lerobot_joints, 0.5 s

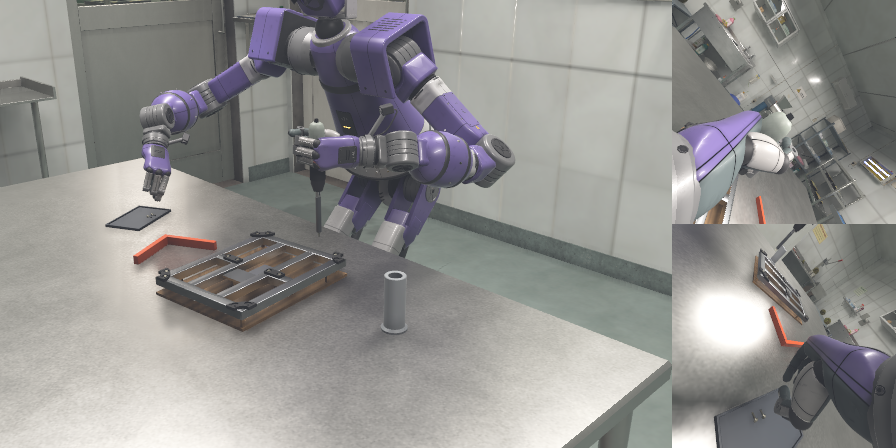R joints 48 59 -29 111 72 -50 -43, 497 -222 52, 31 -4 -95, 40 91 9, 1, tips 17 35 106, 18 59 108, 6 44 74, -10 41 66. L joints 10 47 23 123 115 -30 34, 464 245 282, 28 -96 5, -96 -28 -1, 0, tips 35 -65 102, 20 -39 66, 5 -38 66, -10 -35 61. Torso joints 384. Base. Camera 1412 1287 636, -67 -65 -35, -69 72 -1
{"right_j1.pos": 47.7, "right_j2.pos": 58.6, "right_j3.pos": -28.6, "right_j4.pos": 111.2, "right_j5.pos": 72.1, "right_j6.pos": -50.2, "right_j7.pos": -42.8, "right_grip.pos": 1, "right_thumb_x.pos": 17.2, "right_thumb_y.pos": 35.1, "right_thumb_z.pos": 106.2, "right_index_x.pos": 18.2, "right_index_y.pos": 59.0, "right_index_z.pos": 108.0, "right_middle_x.pos": 5.9, "right_middle_y.pos": 43.7, "right_middle_z.pos": 74.3, "right_ring_x.pos": -9.6, "right_ring_y.pos": 40.7, "right_ring_z.pos": 65.8, "left_j1.pos": 10.2, "left_j2.pos": 46.7, "left_j3.pos": 22.8, "left_j4.pos": 122.7, "left_j5.pos": 115.2, "left_j6.pos": -30.1, "left_j7.pos": 34.3, "left_grip.pos": 0, "left_thumb_x.pos": 35.0, "left_thumb_y.pos": -64.8, "left_thumb_z.pos": 102.4, "left_index_x.pos": 19.7, "left_index_y.pos": -39.0, "left_index_z.pos": 66.5, "left_middle_x.pos": 5.1, "left_middle_y.pos": -38.3, "left_middle_z.pos": 66.2, "left_ring_x.pos": -9.7, "left_ring_y.pos": -35.2, "left_ring_z.pos": 60.6, "t1.pos": 383.8, "forward.pos": 0.0, "left.pos": 0.0, "turn_left.pos": 0.0}

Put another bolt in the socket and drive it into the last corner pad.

{"right_j1.pos": 54.1, "right_j2.pos": 54.6, "right_j3.pos": -30.4, "right_j4.pos": 92.9, "right_j5.pos": 88.2, "right_j6.pos": -62.4, "right_j7.pos": -51.4, "right_grip.pos": 1, "right_thumb_x.pos": 17.3, "right_thumb_y.pos": 35.1, "right_thumb_z.pos": 106.2, "right_index_x.pos": 18.1, "right_index_y.pos": 58.7, "right_index_z.pos": 107.7, "right_middle_x.pos": 5.7, "right_middle_y.pos": 43.7, "right_middle_z.pos": 74.4, "right_ring_x.pos": -9.6, "right_ring_y.pos": 40.7, "right_ring_z.pos": 65.8, "left_j1.pos": 7.1, "left_j2.pos": 37.5, "left_j3.pos": 28.4, "left_j4.pos": 118.5, "left_j5.pos": 118.3, "left_j6.pos": -38.3, "left_j7.pos": 22.3, "left_grip.pos": 0, "left_thumb_x.pos": 34.6, "left_thumb_y.pos": -65.7, "left_thumb_z.pos": 101.9, "left_index_x.pos": 21.2, "left_index_y.pos": -47.1, "left_index_z.pos": 56.7, "left_middle_x.pos": 6.1, "left_middle_y.pos": -47.3, "left_middle_z.pos": 58.2, "left_ring_x.pos": -10.4, "left_ring_y.pos": -44.0, "left_ring_z.pos": 54.2, "t1.pos": 383.9, "forward.pos": 0.0, "left.pos": 0.0, "turn_left.pos": 0.0}
